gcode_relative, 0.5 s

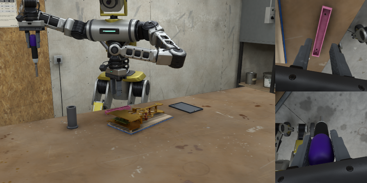R 392 -288 315, 0 0 -100, 26 -97 0, 35. L 366 136 97, 0 0 -100, -55 -83 0, 34. Base. Camera 1594 639 450, -92 -30 -25, -30 95 -1

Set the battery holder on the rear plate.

T1 G91 G1 X0.0 Y0.0 Z0.0 A0.0 B0.0 C0.0 S0.0
T2 G91 G1 X-1.4 Y0.2 Z-44.8
